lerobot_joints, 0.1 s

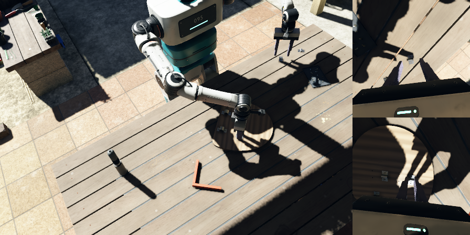R joints 79 7 -100 56 -93 74 9, 552 -50 30, 0 1 -100, 66 -75 0, 19. L joints 65 102 -97 118 -101 61 -24, 260 484 45, 0 0 -100, -68 -74 0, 59. Torso joints 373. Base. Camera 1113 -584 1287, -54 21 -81, 51 85 -12
{"right_j1.pos": 78.6, "right_j2.pos": 7.2, "right_j3.pos": -100.4, "right_j4.pos": 56.2, "right_j5.pos": -93.2, "right_j6.pos": 73.7, "right_j7.pos": 9.0, "right_grip.pos": 15, "left_j1.pos": 65.4, "left_j2.pos": 102.1, "left_j3.pos": -96.7, "left_j4.pos": 118.0, "left_j5.pos": -100.7, "left_j6.pos": 60.7, "left_j7.pos": -24.1, "left_grip.pos": 46, "t1.pos": 372.9, "forward.pos": 0.0, "left.pos": 0.0, "turn_left.pos": 0.0}

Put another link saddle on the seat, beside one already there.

{"right_j1.pos": 78.5, "right_j2.pos": 7.2, "right_j3.pos": -100.5, "right_j4.pos": 56.2, "right_j5.pos": -93.2, "right_j6.pos": 73.6, "right_j7.pos": 9.0, "right_grip.pos": 0, "left_j1.pos": 65.4, "left_j2.pos": 102.1, "left_j3.pos": -96.7, "left_j4.pos": 118.1, "left_j5.pos": -100.7, "left_j6.pos": 60.7, "left_j7.pos": -24.1, "left_grip.pos": 46, "t1.pos": 372.9, "forward.pos": -0.1, "left.pos": 0.0, "turn_left.pos": 0.0}
